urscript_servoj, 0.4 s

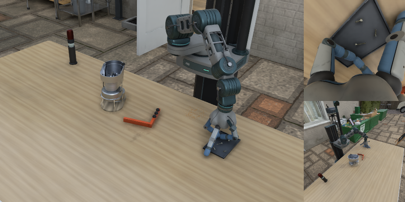R joints 19 -76 58 77 0 44 144, 472 338 -5, 0 0 -100, 5 -100 0, 0, tips 0 -9 127, 125 0 137, 0 9 127, -125 0 138. Torso joints 578. Base. Camera 1530 742 888, -68 -49 -54, -60 80 3
servoj([0.3365, -1.3279, 1.0204, 1.3463, -0.0053, 0.7736, 2.5188])
rq_move(255)
set_thumb([0.000, -0.009, 0.127])
set_index([0.125, 0.000, 0.137])
set_middle([0.000, 0.009, 0.127])
set_ring([-0.125, 0.000, 0.138])
set_torso([0.578])
set_base([0.000, 0.000, 0.0000])

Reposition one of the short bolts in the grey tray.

servoj([0.3388, -1.3308, 0.9829, 1.3580, -0.0025, 0.8007, 2.5213])
set_index([0.116, 0.000, 0.145])
set_middle([0.000, 0.008, 0.126])
set_ring([-0.116, 0.000, 0.145])
